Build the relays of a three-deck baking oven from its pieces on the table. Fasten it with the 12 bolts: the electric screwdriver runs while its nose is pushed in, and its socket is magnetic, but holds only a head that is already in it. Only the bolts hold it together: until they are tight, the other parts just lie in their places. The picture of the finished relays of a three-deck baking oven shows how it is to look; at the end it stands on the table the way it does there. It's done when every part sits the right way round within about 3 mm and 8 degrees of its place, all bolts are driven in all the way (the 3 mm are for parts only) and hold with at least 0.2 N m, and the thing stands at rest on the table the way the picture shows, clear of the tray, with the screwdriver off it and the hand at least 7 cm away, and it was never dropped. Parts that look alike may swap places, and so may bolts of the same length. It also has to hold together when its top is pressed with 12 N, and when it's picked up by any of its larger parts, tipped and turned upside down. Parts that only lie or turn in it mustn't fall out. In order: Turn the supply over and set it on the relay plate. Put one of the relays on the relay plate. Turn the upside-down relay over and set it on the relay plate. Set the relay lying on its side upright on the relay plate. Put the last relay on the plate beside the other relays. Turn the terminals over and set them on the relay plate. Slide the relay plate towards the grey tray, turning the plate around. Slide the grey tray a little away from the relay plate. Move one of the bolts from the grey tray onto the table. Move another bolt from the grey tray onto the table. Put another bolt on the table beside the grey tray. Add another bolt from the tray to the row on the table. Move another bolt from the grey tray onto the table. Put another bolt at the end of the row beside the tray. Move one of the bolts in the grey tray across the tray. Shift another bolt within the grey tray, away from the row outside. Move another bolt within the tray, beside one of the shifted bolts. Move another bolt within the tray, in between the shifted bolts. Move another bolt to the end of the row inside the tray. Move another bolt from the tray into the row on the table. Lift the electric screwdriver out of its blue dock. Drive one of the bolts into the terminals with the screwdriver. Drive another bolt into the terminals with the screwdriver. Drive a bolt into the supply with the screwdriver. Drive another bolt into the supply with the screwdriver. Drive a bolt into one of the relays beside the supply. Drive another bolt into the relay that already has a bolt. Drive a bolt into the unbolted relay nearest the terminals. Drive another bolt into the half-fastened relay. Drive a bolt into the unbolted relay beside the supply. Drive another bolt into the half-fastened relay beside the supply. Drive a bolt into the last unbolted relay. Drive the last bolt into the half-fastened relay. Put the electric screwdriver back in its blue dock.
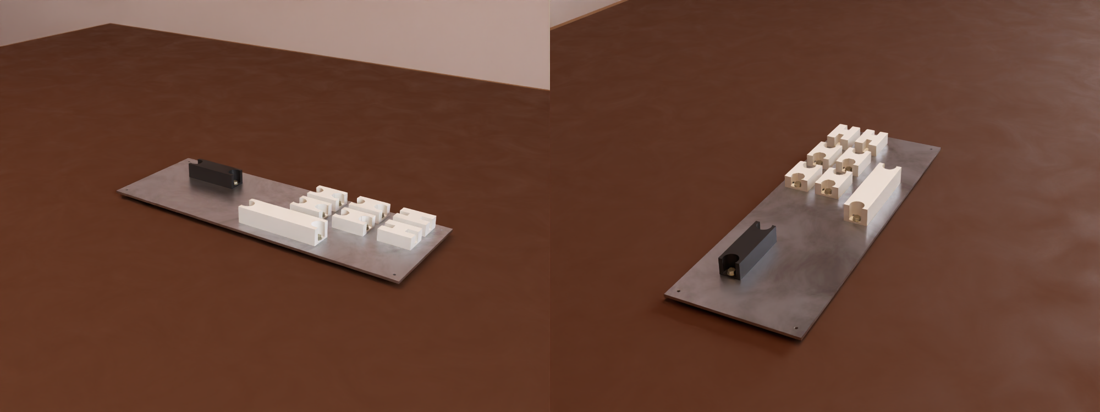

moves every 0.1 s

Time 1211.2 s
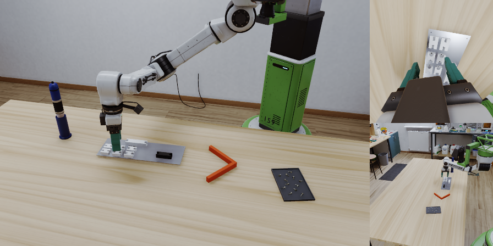C532 R437669484499600495490505599066e476628562

R468511515505526499500e496494493
R476510511504520499500
R486508506502513500500
R494506503
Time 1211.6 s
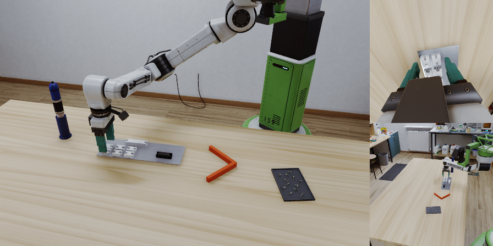C532 R428673488500600500516500599066e475626559

R498503501500502501500
hold
hold
hold
R500500500
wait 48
R500500500
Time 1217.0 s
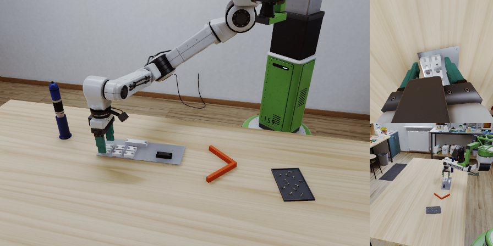C532 R428674488500600500517500599066e475626559

R501502499
R501505499
R500508499
R500508499
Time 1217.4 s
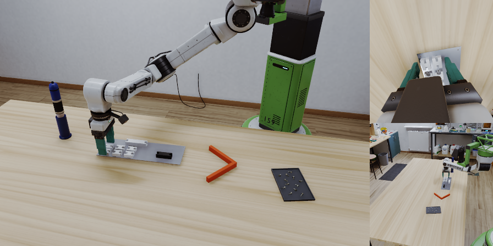C532 R428677488500600500517500599066e475627559

R500507500
R500504501
R500502501
R500500500
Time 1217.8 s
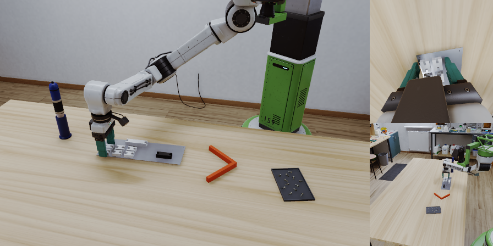C532 R428678488500600500517500599066e476628559

R500500500500500500474
hold
hold
hold
hold
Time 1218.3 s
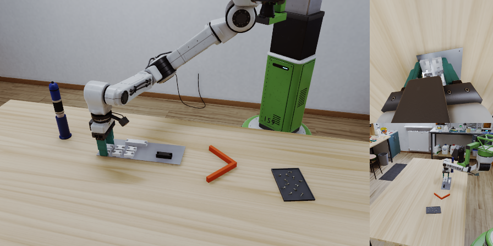C532 R428678488500600500517500599052e476628559

hold
hold
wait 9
R500499499
R501499498500499499500
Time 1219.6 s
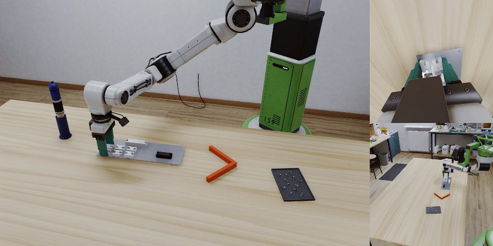C532 R428678488500600500517500599052e476628558

R502499496500498499500
R504499493500496499500
R506499490500494499500
R508500487500493499500
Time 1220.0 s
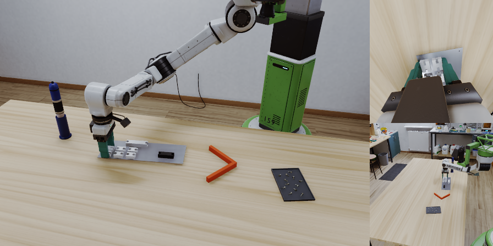C532 R429678484500600500510500599052e476627557

R510500484500491499500
R511500482500489499500e497494490
R512500479500488500500
R513500476500487499500
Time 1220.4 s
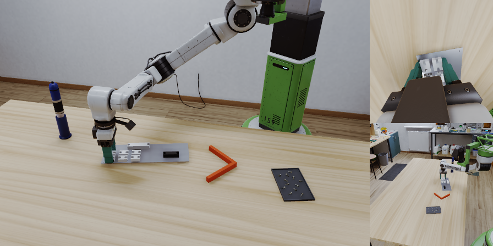C532 R434678476500600500494500600052e475626552

R515499474500486499500
R516499473500485500500
R517499473500485500500
R517499475500485499500e499492482
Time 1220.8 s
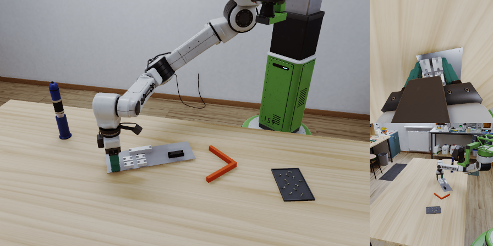C532 R440678465499600500472500596052e475624545

R518499477500485499500
R518498479500485499500
R520498479500485499500
R522498481501486499500
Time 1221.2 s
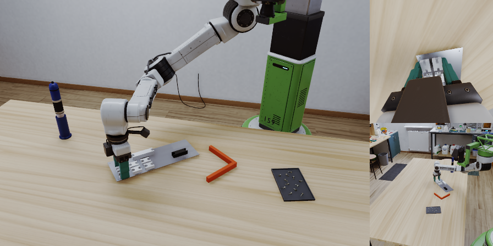C532 R448678456499600500451500587052e475622538

R523498482501486499500
R524498484500485499500e501495489
R524499484500485499500
R525499484501485500500
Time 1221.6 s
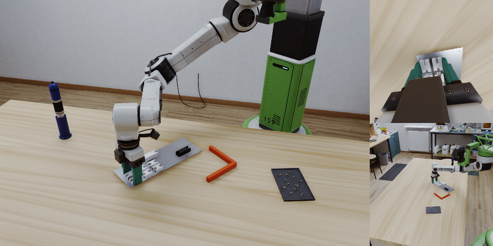C532 R458678448500600499433500574052e476621534

R526499483501486500500
R526499483501486499500
R526499484501486499500
R526500484500485499500e503496486
